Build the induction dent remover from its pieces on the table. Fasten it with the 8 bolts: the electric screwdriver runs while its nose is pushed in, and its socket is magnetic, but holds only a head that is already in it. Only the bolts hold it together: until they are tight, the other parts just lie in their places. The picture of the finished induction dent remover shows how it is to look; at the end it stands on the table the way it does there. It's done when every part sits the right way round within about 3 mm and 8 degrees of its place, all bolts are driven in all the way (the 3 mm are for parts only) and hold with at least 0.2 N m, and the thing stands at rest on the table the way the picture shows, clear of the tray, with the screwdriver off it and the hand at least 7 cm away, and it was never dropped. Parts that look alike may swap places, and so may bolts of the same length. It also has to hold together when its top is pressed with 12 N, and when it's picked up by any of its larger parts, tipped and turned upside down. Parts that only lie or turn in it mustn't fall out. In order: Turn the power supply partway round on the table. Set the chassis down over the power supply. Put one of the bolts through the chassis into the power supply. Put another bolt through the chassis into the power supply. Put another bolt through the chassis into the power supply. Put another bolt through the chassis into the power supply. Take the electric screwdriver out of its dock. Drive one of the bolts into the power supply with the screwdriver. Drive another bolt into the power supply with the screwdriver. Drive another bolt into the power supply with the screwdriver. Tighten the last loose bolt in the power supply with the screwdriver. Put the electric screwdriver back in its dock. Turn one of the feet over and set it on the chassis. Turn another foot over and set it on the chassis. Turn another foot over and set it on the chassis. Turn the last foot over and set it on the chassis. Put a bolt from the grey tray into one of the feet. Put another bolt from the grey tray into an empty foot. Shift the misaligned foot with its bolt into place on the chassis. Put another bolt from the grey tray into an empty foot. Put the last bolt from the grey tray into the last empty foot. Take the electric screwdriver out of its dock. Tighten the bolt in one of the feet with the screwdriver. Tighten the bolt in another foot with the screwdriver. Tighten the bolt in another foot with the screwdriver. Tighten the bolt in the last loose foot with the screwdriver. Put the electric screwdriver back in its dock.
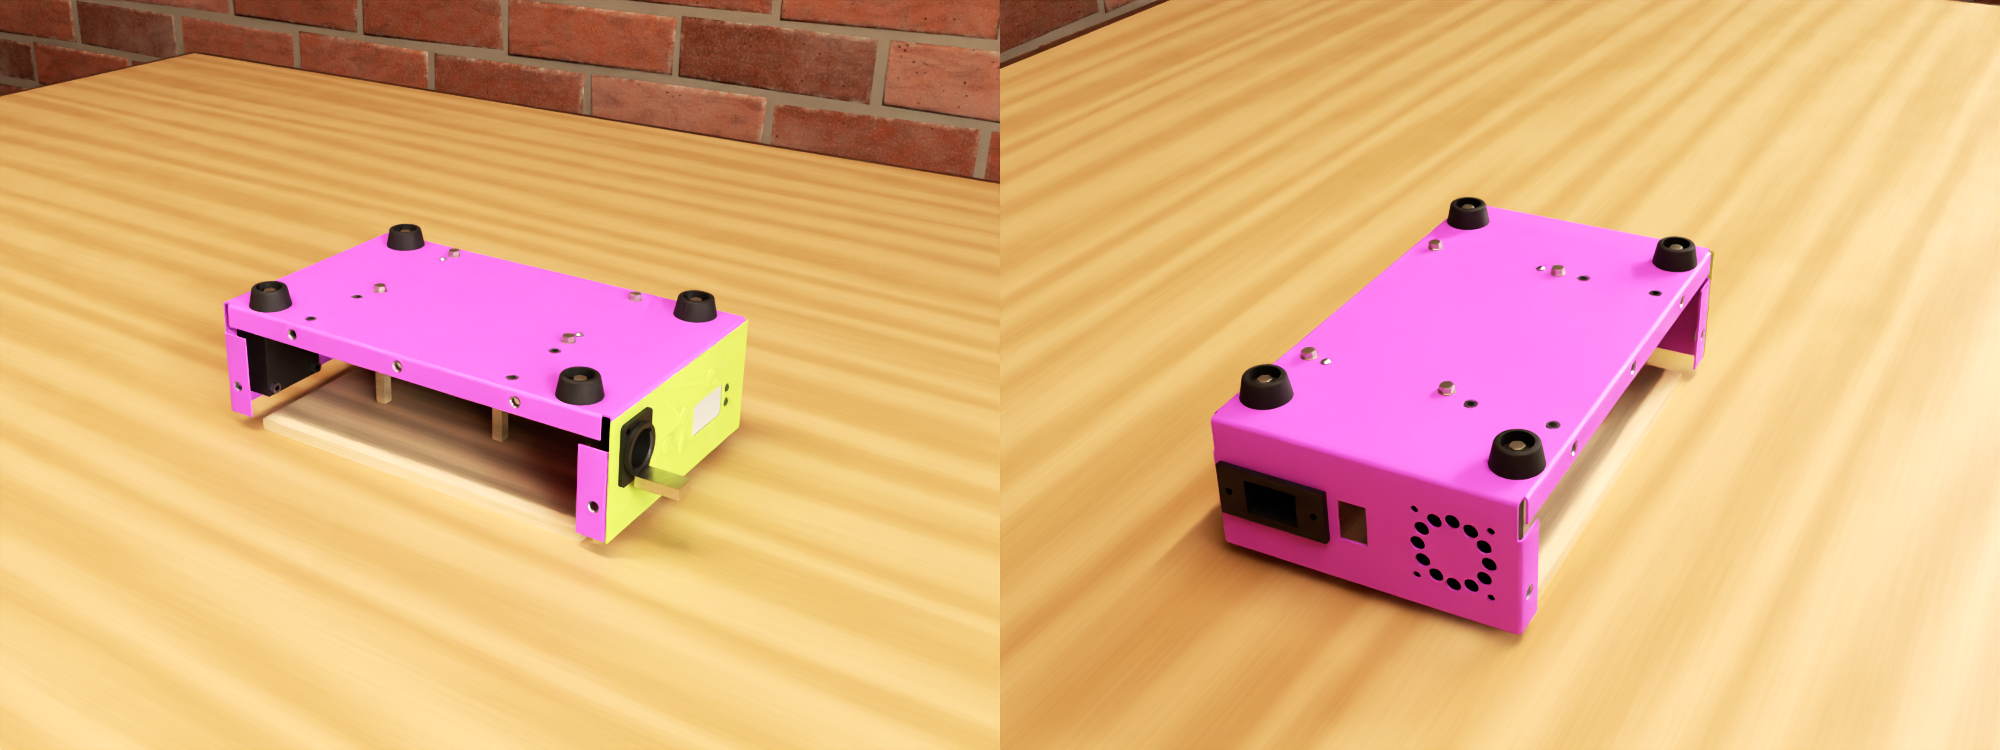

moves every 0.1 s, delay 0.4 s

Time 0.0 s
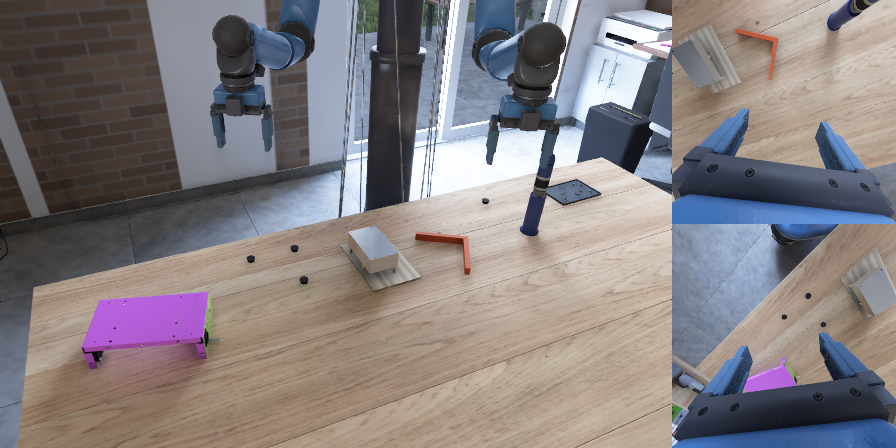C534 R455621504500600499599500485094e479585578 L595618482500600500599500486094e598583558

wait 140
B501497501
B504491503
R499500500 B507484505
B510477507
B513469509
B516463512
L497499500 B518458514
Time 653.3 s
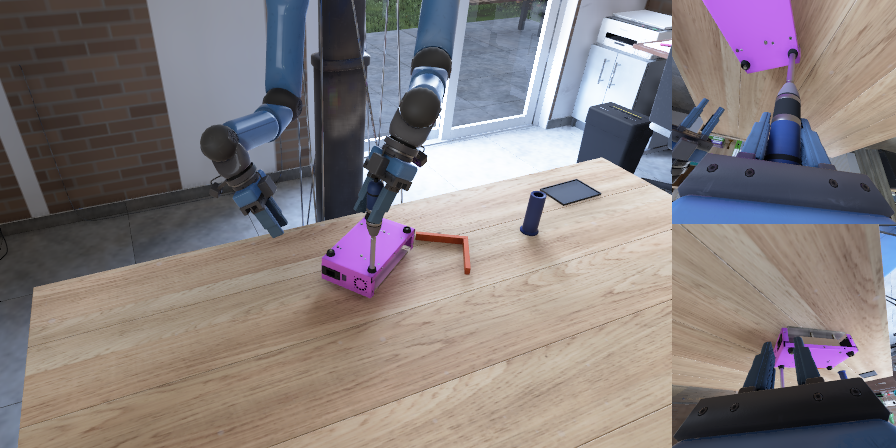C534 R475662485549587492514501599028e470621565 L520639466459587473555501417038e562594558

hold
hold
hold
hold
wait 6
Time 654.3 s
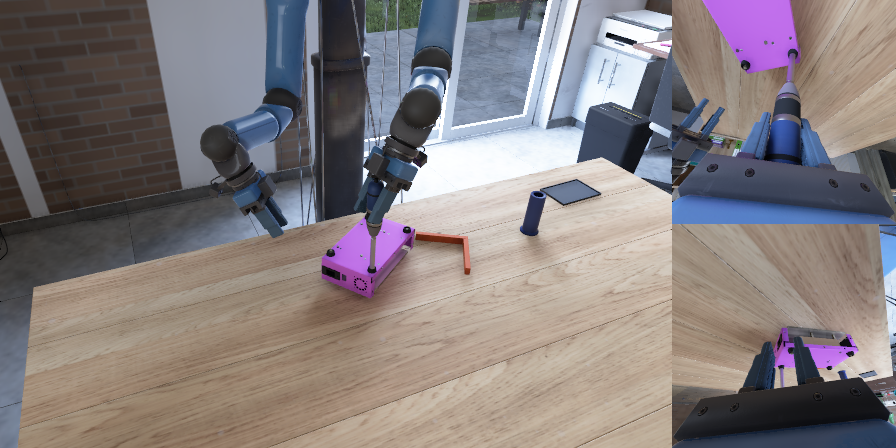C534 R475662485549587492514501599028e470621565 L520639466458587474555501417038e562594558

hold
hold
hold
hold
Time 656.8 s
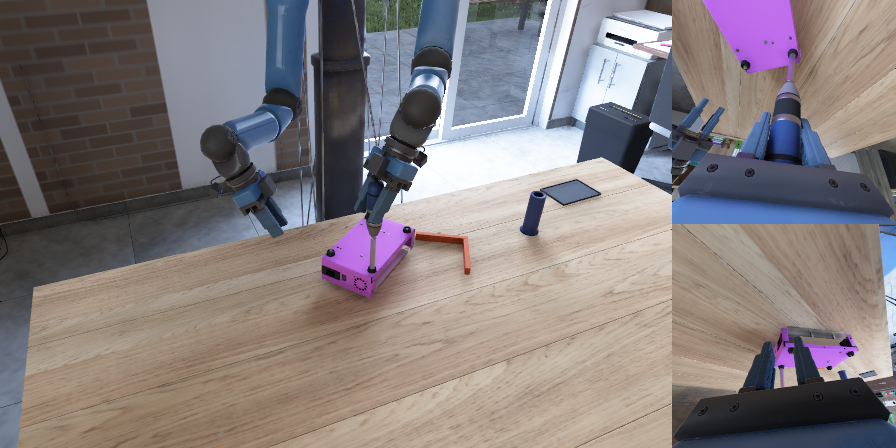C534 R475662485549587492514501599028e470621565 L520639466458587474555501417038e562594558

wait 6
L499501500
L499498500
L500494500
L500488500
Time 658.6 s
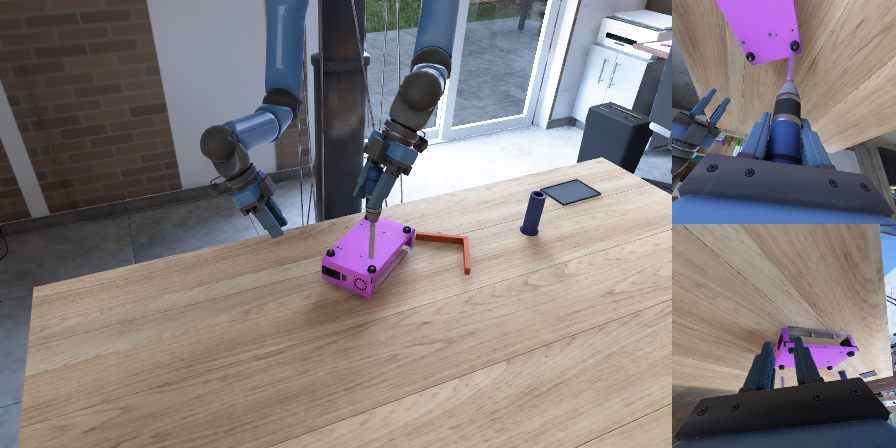C534 R475662485549587492514501599028e470621565 L519630467458587473555500417038e561594558

L468501522
L478505517
L488506510
L496505504
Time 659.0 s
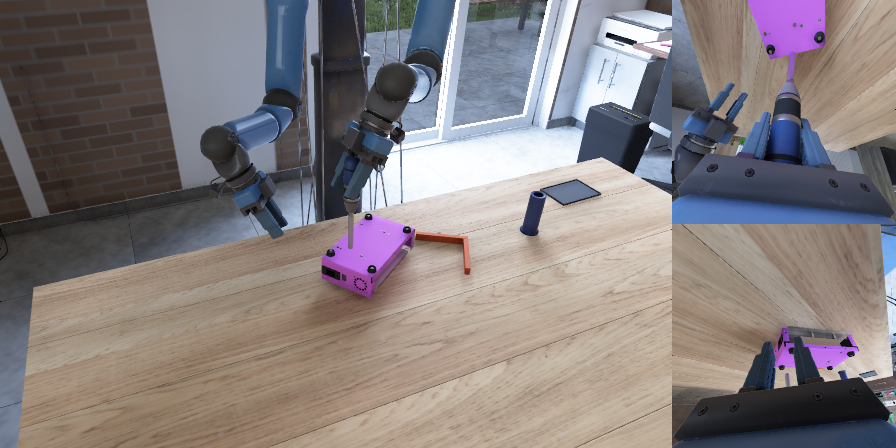C534 R475662485549587492514501599028e470621565 L506629474458587473555500417038e557597562

hold
hold
hold
hold
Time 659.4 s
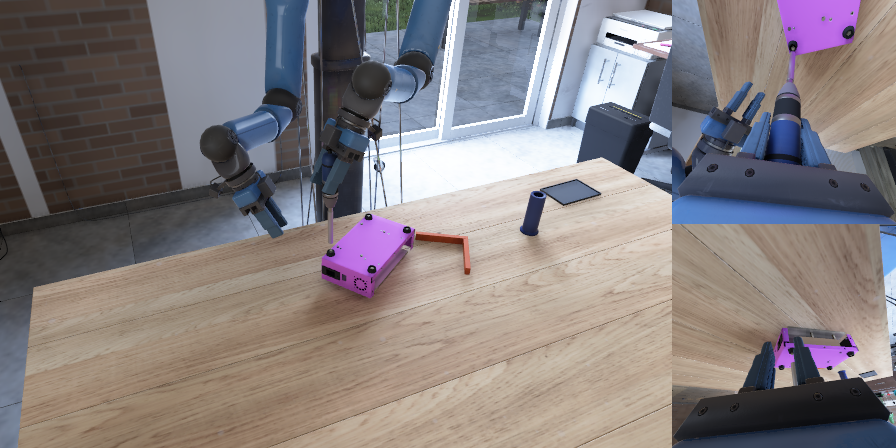C534 R474662485549587492514501599028e470621565 L497631480458587473555500417038e553599567

hold
hold
hold
hold
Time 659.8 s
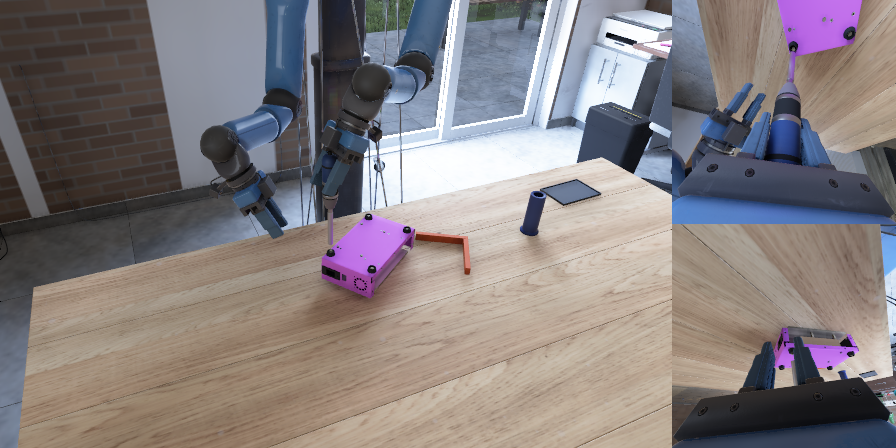C534 R475662485549587492514501599028e470621565 L497632480458587473555501417038e553599567

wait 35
L500502500
L500506499
L501507499
L501506500
L501505500
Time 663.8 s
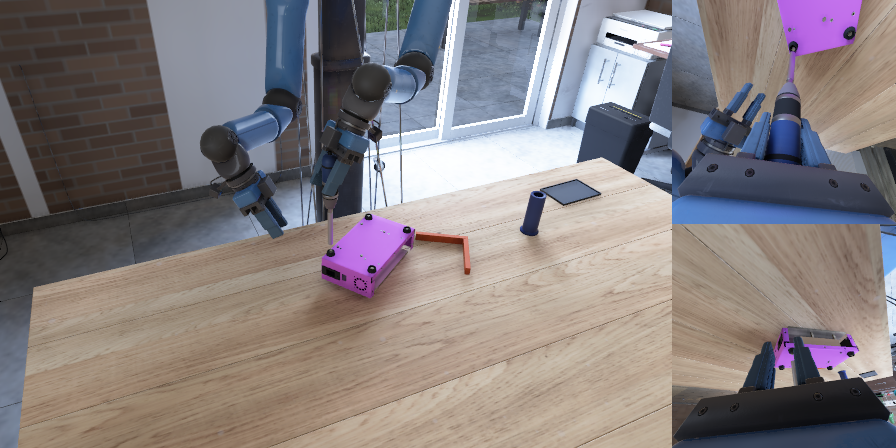C534 R475662485549587492514501599028e470621565 L497632480458587473555501417038e553599567

L500504501
L500502501
L500502502
hold
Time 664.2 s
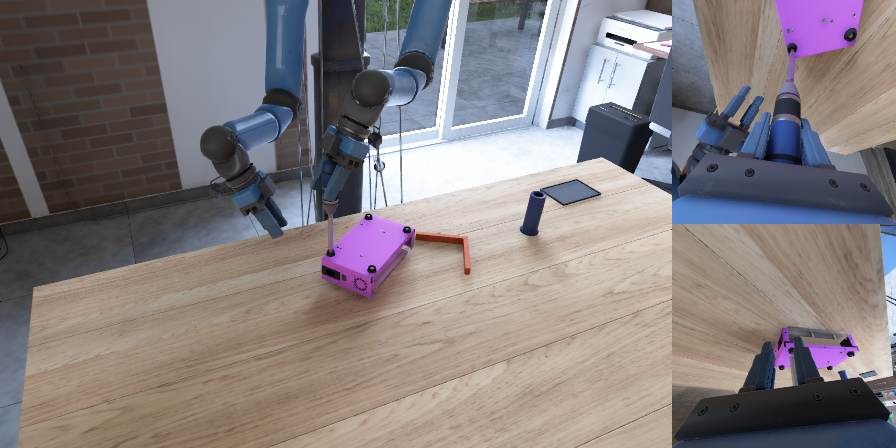C534 R475662485549587492514501599028e470621565 L498635479458587473555501417038e553600567

L501503502
L501503502
L502502503
hold
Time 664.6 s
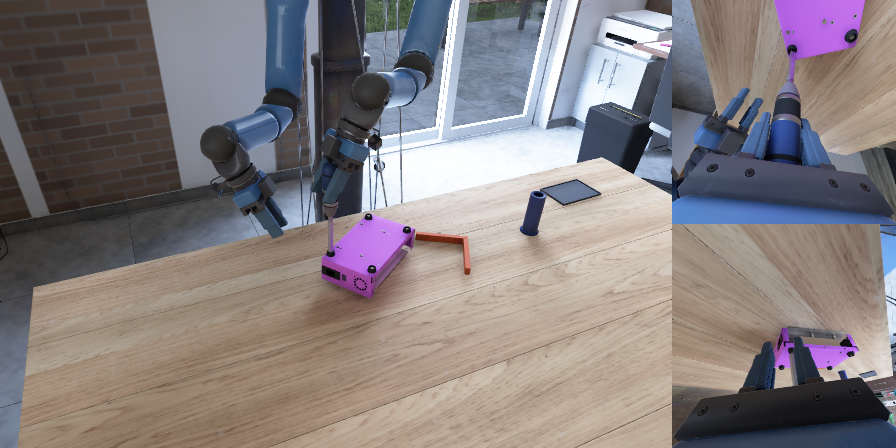C534 R475662485549587492514501599028e470621565 L498636480458586472555500417038e553600568

L500502501
L500501499
L501502499
hold
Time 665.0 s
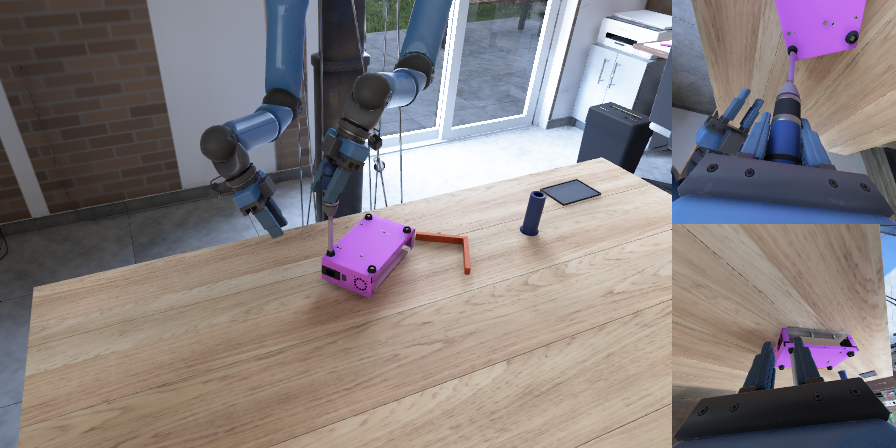C534 R475662485549587492514501599028e470621565 L498637480458586473555501417038e553601568

L501502499
hold
hold
hold
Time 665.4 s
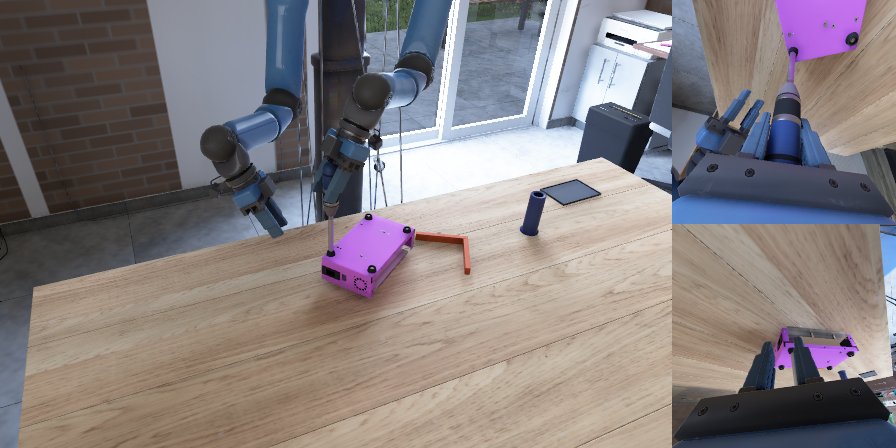C534 R475662485549587492514501599028e470621565 L498637480458587473555501417038e553600568

hold
hold
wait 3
L497502502497500497500
L493503506495500495500
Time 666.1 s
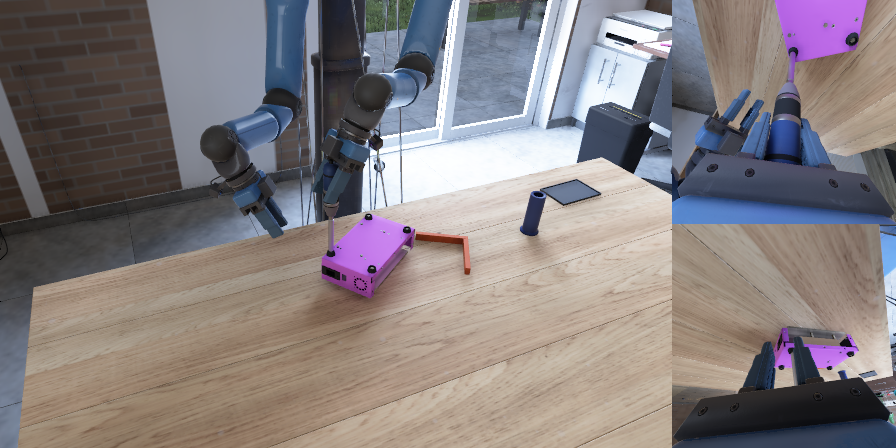C534 R475662485549587492514501599028e470621565 L498637480458587473555501417038e553600568

L498502509493500499500
L506502510493500505500
L513502504498500509500
L515501495505501510500
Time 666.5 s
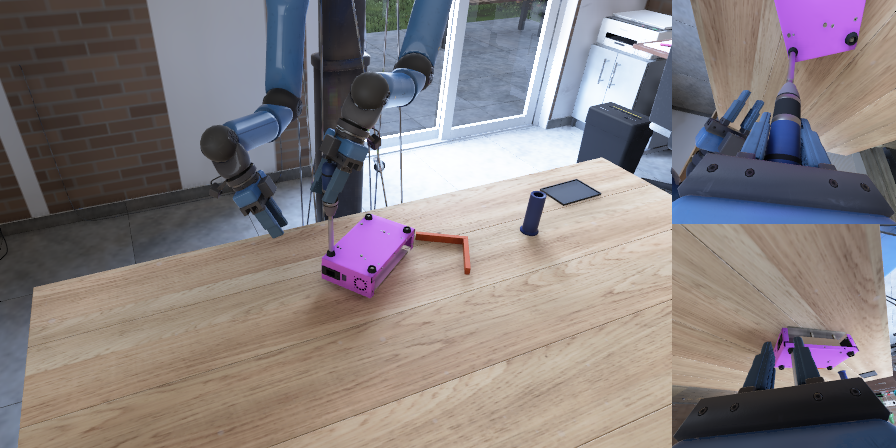C534 R475662485549587492514501599028e470621565 L497637481460587471555498417038e553601568

L510503488510501506500
L503504484512500501500
L494503484511500495500
L488503488508501490500
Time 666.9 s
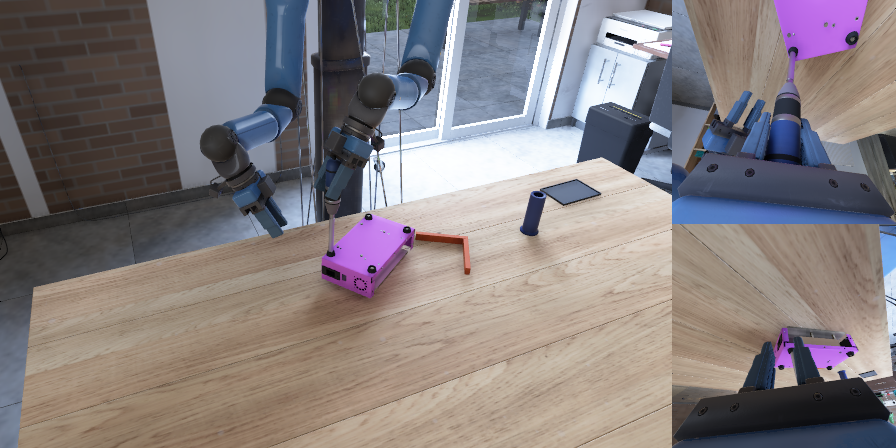C534 R475662485549587492514501599028e470621565 L501637483451581467555499416038e557606574

L485502496503500488500
L485503503497500489500
L488502511492501492500
L493501515489500496500
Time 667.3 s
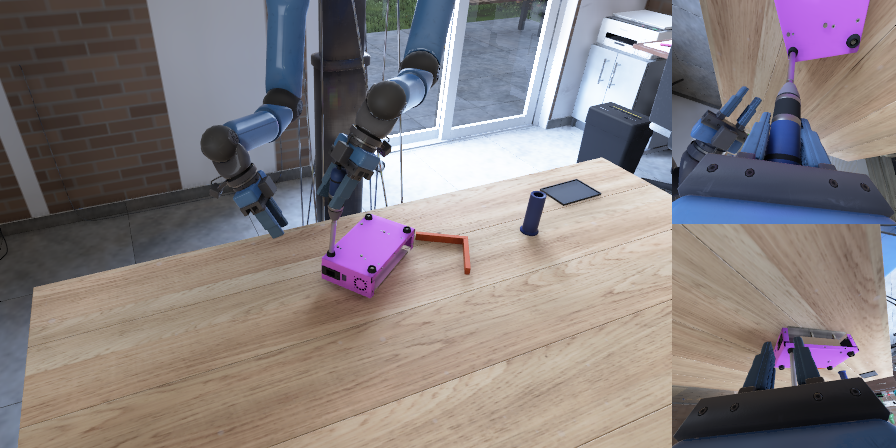C534 R475662485549587492515501599028e471621565 L500638477453586480555510417038e556598564

L503501513491500503500
L511500508495500509500
L511501501501500508500
L507501494505500504500
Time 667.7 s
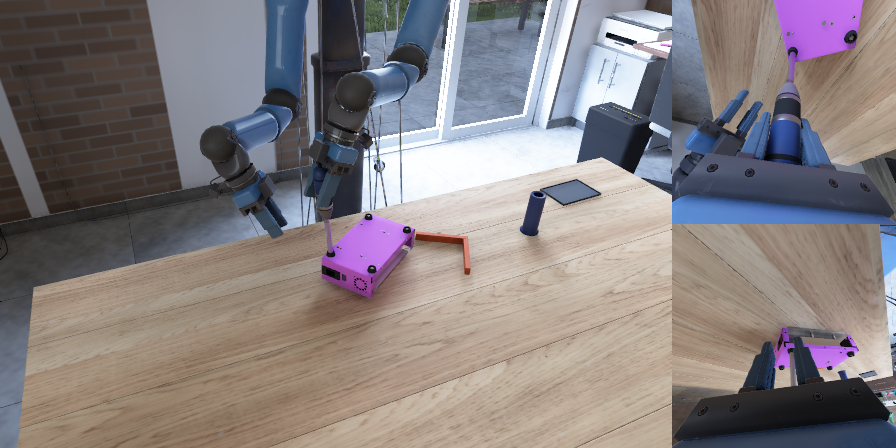C534 R474662485549587492514501599028e470621565 L494638479467591475555497416038e548594563

hold
L501502498502500500500
hold
hold
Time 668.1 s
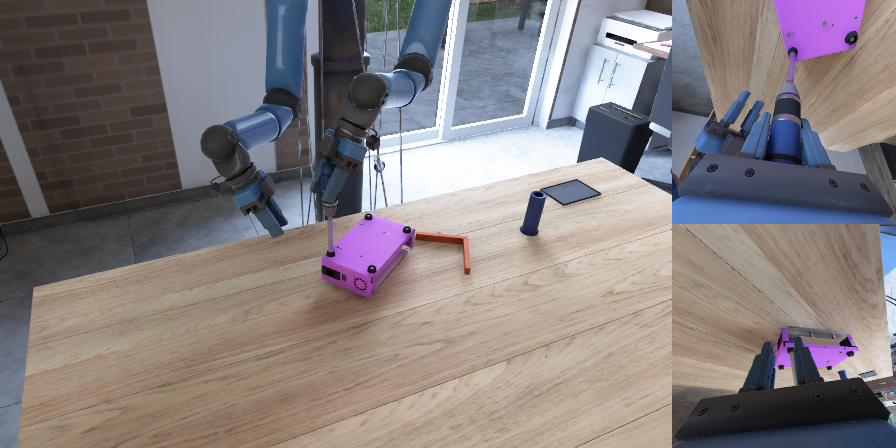C534 R475662485549587492514501599028e470621565 L498637480458586472555499417038e553601569

hold
hold
L500503500
L500504500
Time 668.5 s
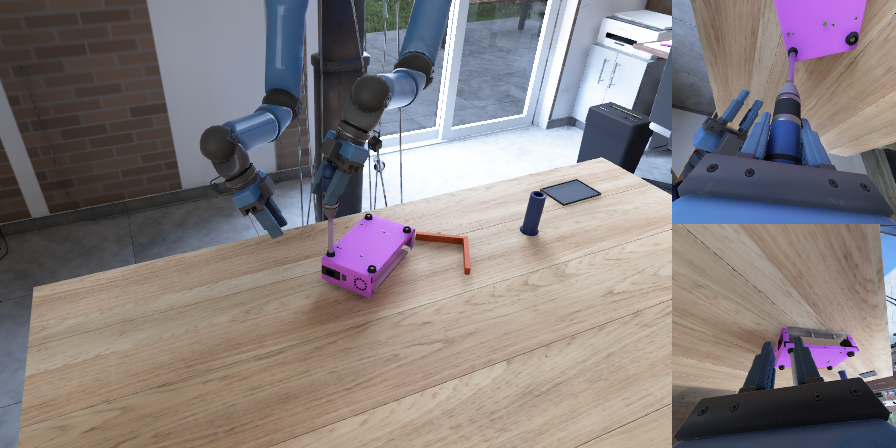C534 R474662485549587492515501599028e470621565 L498638480458587473555501417038e553600568

L500504501
L501504501
hold
L501504500
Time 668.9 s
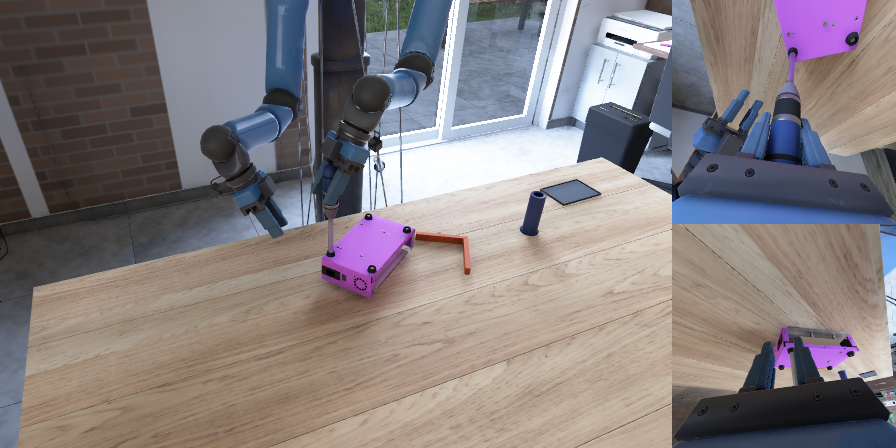C534 R475662485549587492514501599028e470621565 L498638480458587473555501417038e553600568

hold
L500504500
hold
hold
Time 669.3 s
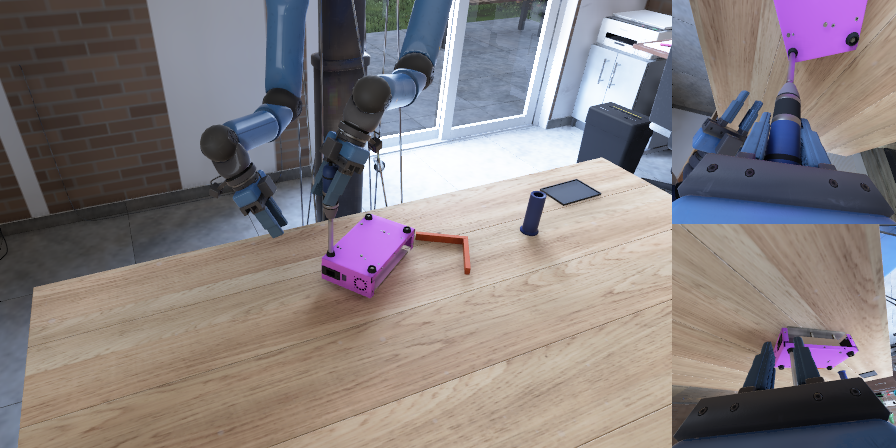C534 R475662485549587492514501599028e470621565 L498638480458587473555500417038e553600568

hold
hold
hold
hold
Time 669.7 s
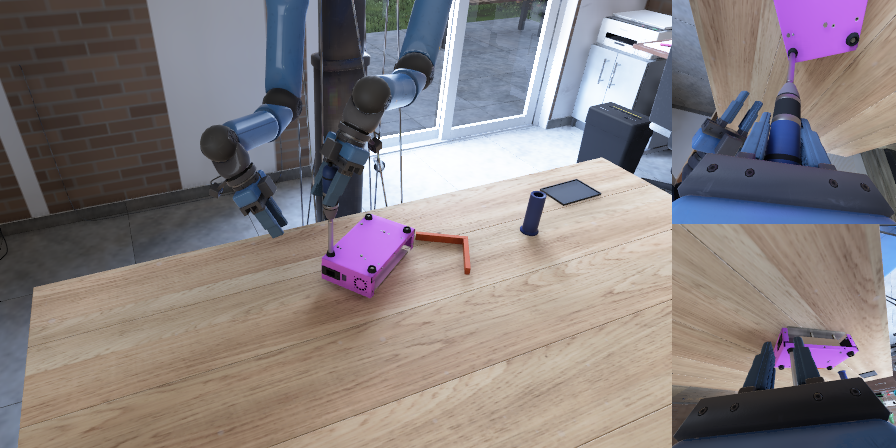C534 R475662485549587492514501599028e470621565 L498638480458587473555501417038e553600568

hold
hold
hold
hold
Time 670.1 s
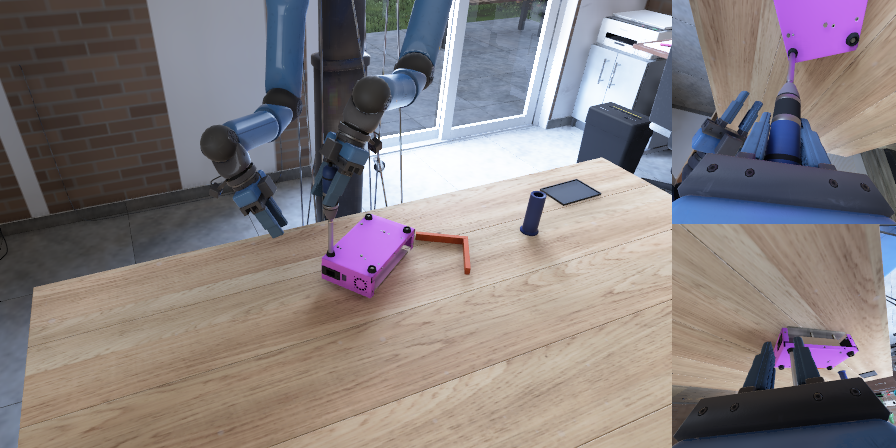C534 R475662485549587492514501599028e470621565 L498638480458587473555501417038e553600568

hold
hold
hold
hold
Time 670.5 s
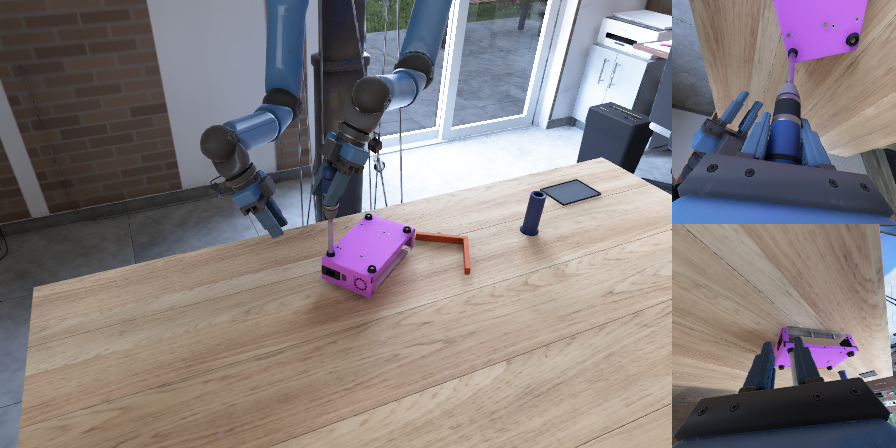C534 R475662485549587492514501599028e470621565 L498639480458587473555501417038e553600568

hold
L501503501
hold
hold
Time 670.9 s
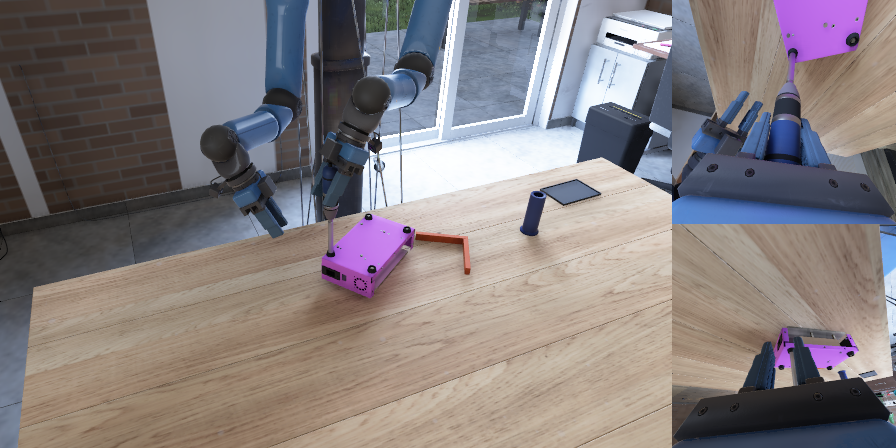C534 R475662485549587492514501599028e470621565 L498639480458587473555501417038e553600568

L500503500
hold
hold
hold
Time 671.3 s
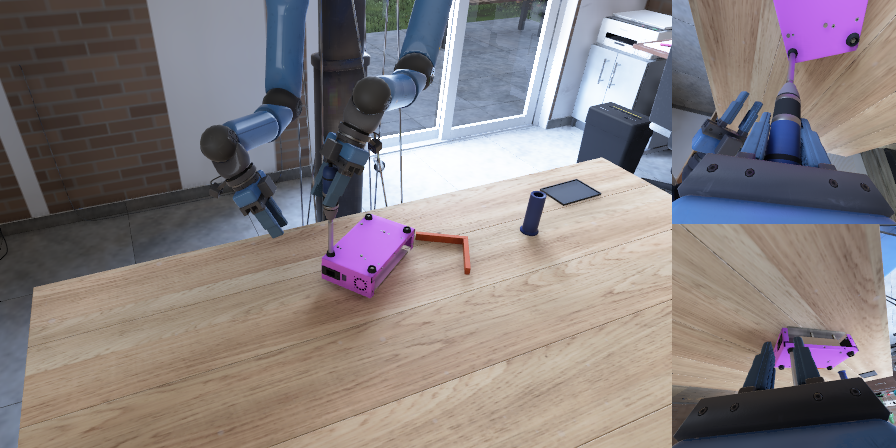C534 R475662485549587492514501599028e470621565 L498639480458587473555500417038e553600568

L501503501
hold
hold
L500503500
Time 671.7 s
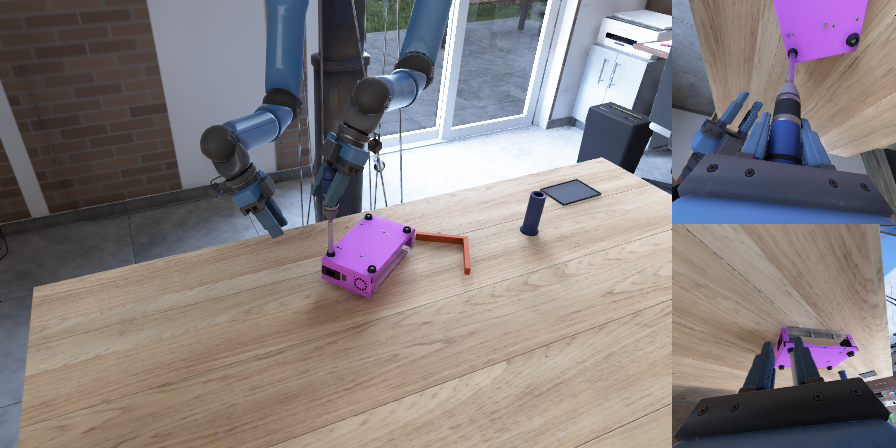C534 R475662485549587492514501599028e470621565 L498639480458587473555501417038e553600568

L500504501
hold
hold
hold
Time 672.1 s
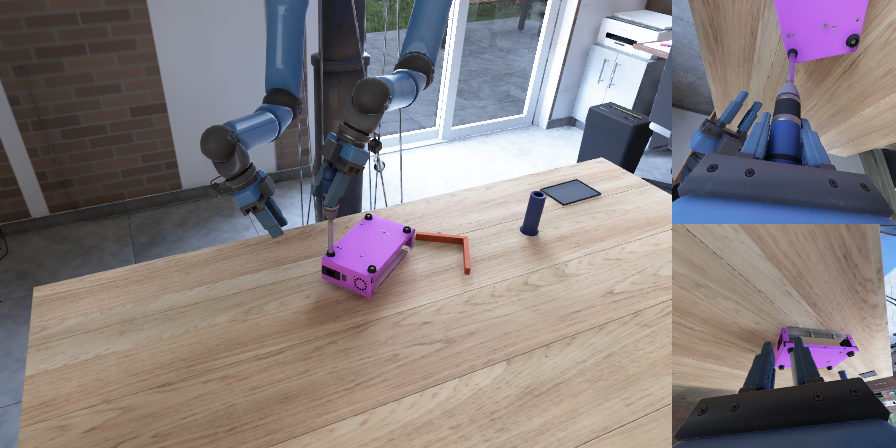C534 R475662485549587492514501599028e470621565 L498639480458587473556501417038e553601568

hold
hold
hold
hold
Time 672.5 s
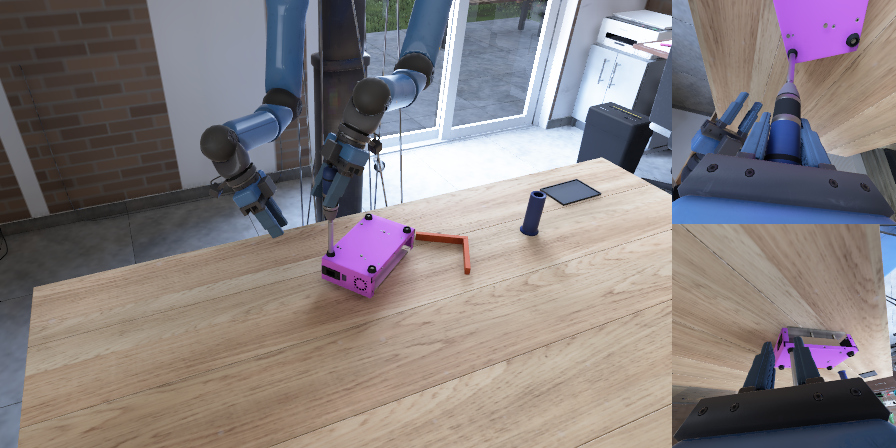C534 R475662485549587492514501599028e470621565 L498639480458587473555500417038e553600568

hold
hold
hold
hold
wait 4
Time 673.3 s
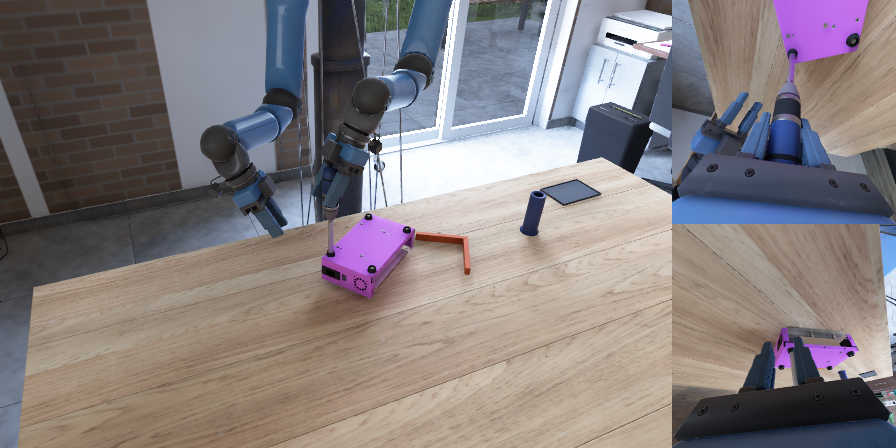C534 R475662485549587492514501599028e470621565 L498639480458587473555500417038e553600568

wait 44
L500502500
L500500501
L500497501
L500493500
L500487500
L502480500
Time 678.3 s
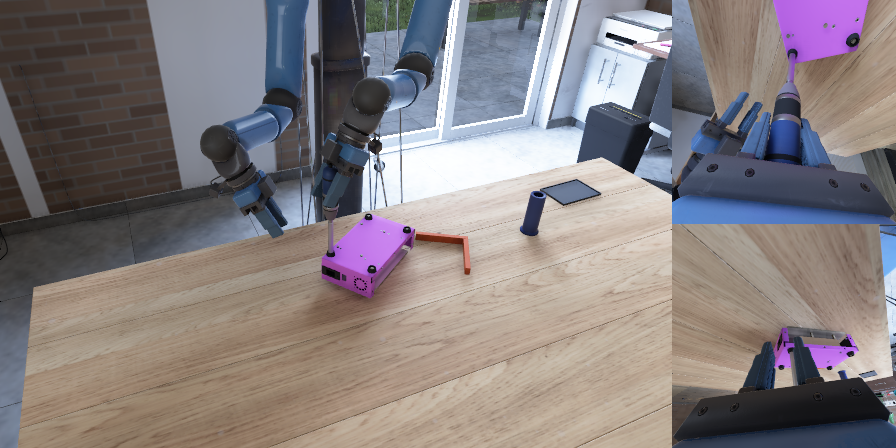C534 R475662485549587492514501599028e470621565 L498639480458587473555501417038e553600568

L506480502500499500500
L515485506500497500500
L525489508500495500500
L537493508501492501500
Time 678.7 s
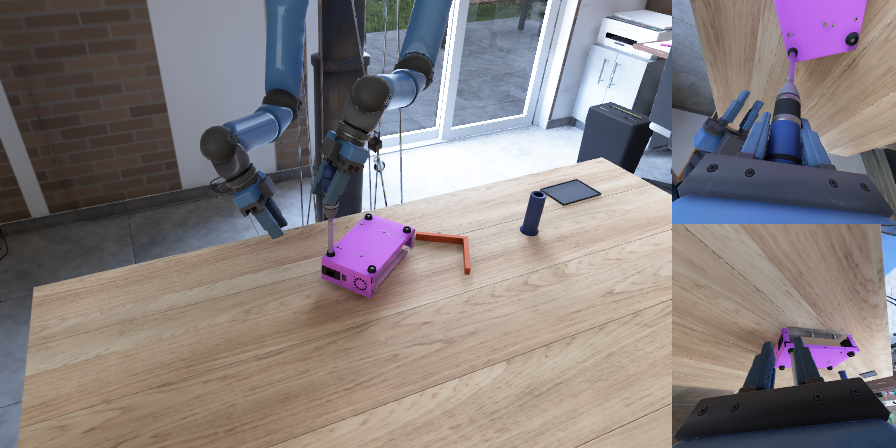C534 R474662485549587492514501599028e470621565 L498635480458587473555501417038e553600567

L547497508501490501500
L551498510501490500500
L552497513501490500500
L552496517501489500500
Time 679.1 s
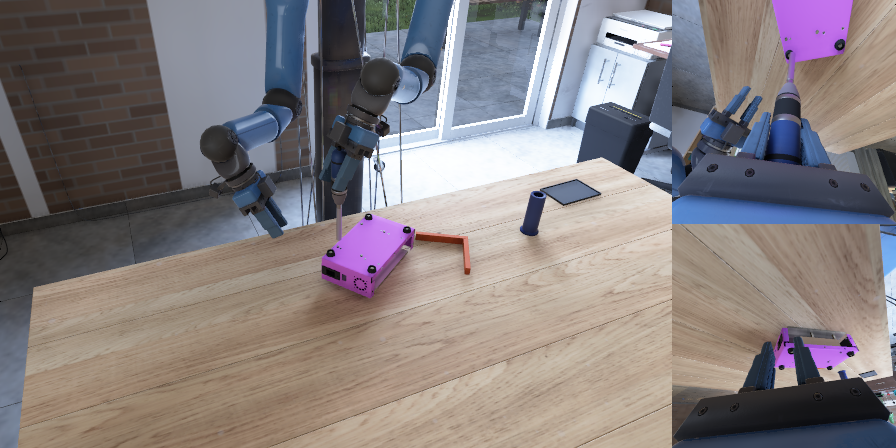C534 R474662485549587492514501599028e470621565 L504630482460587471559501419038e556602569

L552496519501488500500
L552498517500488500500
L552499516500489500500
L551498515501488500500
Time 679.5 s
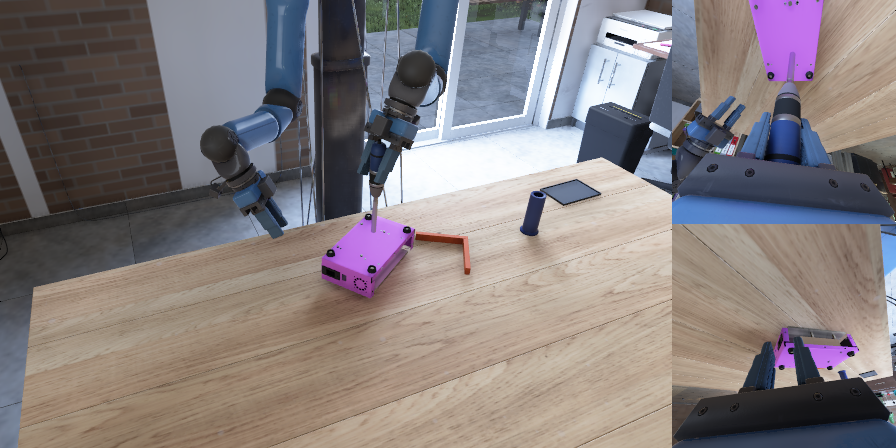C534 R475662485549587492514501599028e470621565 L526629487463587467571503429038e565609577

L551497515501488500500
L552497516500488499500
L553496517500487499500
L553496516500487499500
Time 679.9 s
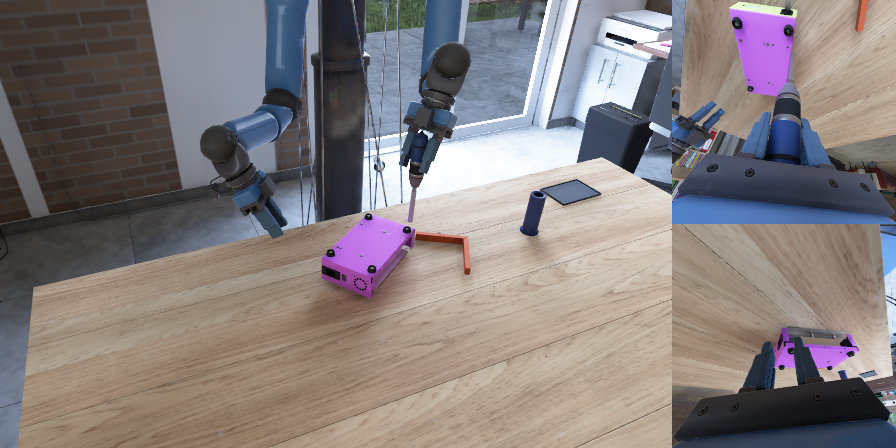C534 R475662485549587492514501599028e470621565 L548628495469587461582503443038e573615587

L551497516500488499500
L551495517500487499500
L552494518500487499500
L552495518500487499500
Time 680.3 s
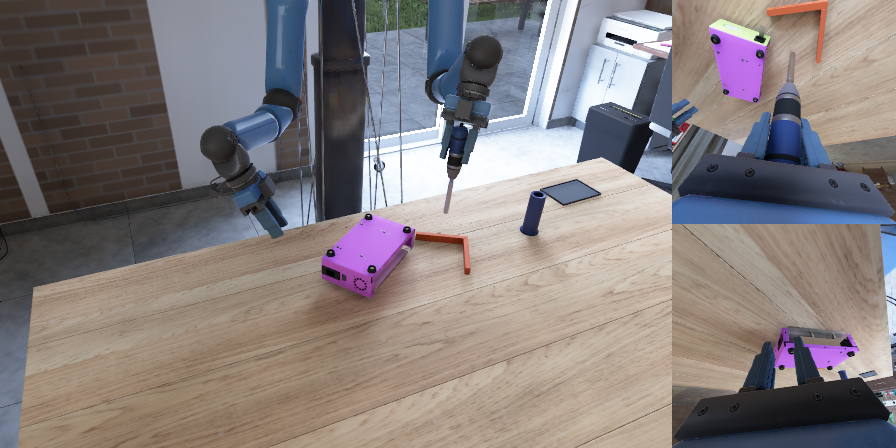C534 R475662485549587492514501599028e470621565 L574626503479587456592503462038e580619596

L552497517499486499500
L552496517499486499500
L552494519499487499500
L550495520499487499500
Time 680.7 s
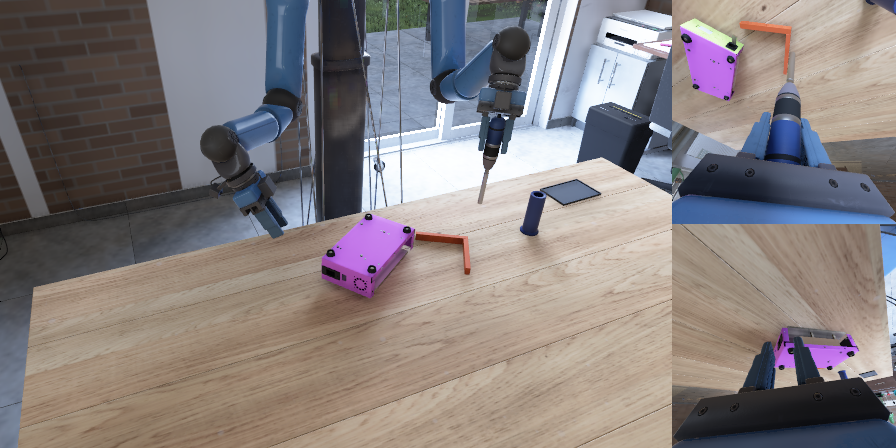C534 R475662485549587492514501599028e470621565 L594625510487587453597503478038e583619600

L546497520500487499500
L537500516500490499500
L526502512500493499500
L514504506500496499500
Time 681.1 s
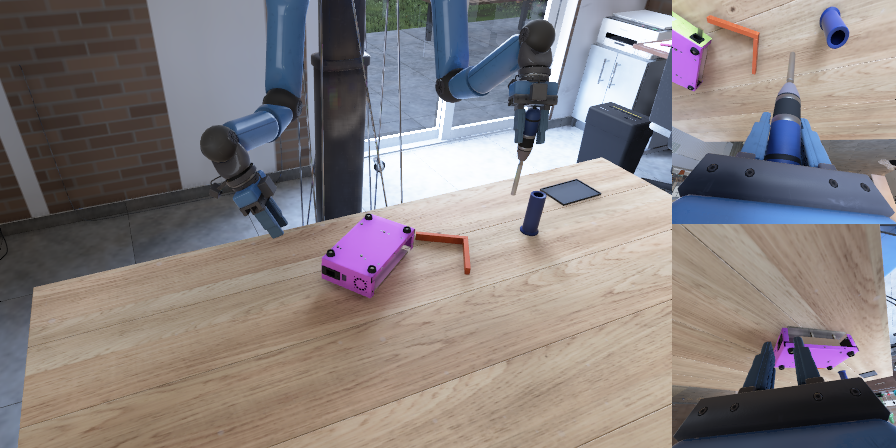C534 R475662485549587492514501599028e470621565 L617623519497587450600502498038e587620603

L505503502
hold
hold
hold
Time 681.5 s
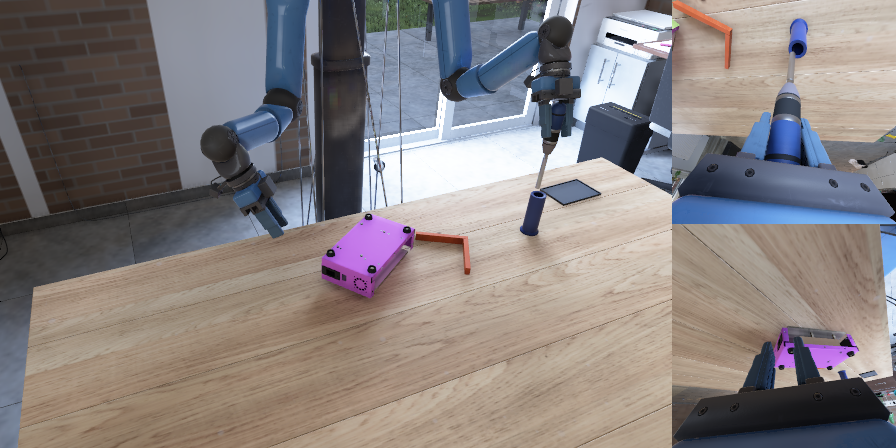C534 R475662485549587492514501599028e470621565 L633623526506587450599501513038e590620605

hold
hold
hold
hold
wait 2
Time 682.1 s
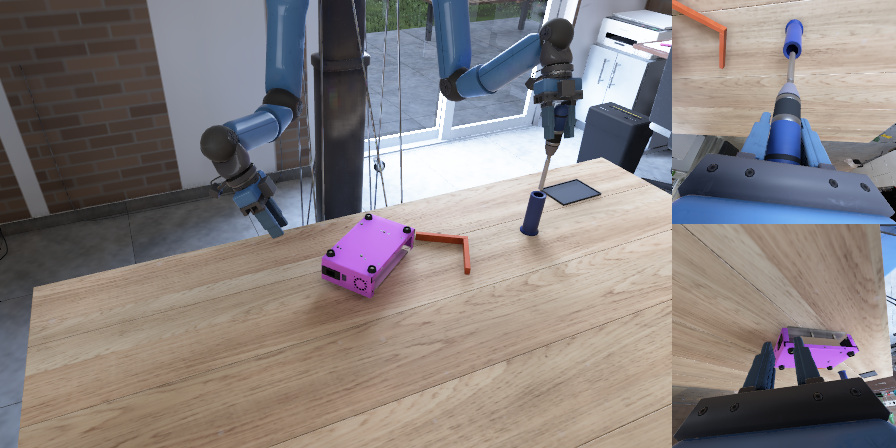C534 R475662485549587492514501599028e470621565 L634624526507587450599500514038e590620606

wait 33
L499501500
L499503500
L499508501
L499514501
L500521500
L501527499
L501533499
L500537499500499500500
